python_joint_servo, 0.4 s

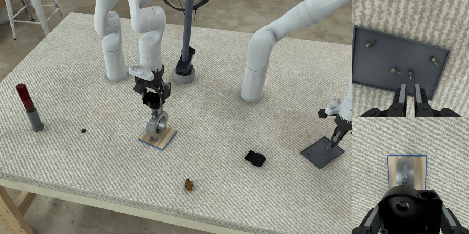R joints 47 24 8 96 -3 60 -54, 396 -34 203, 1 0 -100, -28 -96 0, 68. L joints -74 41 -35 109 35 41 136, 329 654 61, 0 0 -100, -88 47 0, 9. Camera 1250 253 989, -69 -16 -70, -23 97 0
right.servo_j([0.814, 0.426, 0.133, 1.671, -0.060, 1.043, -0.949])
right.gripper.move(0.068)
left.servo_j([-1.292, 0.717, -0.611, 1.907, 0.612, 0.711, 2.377])
left.gripper.move(0.009)

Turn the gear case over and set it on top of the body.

right.servo_j([0.812, 0.432, 0.132, 1.676, -0.063, 1.034, -0.945])
right.gripper.move(0.082)
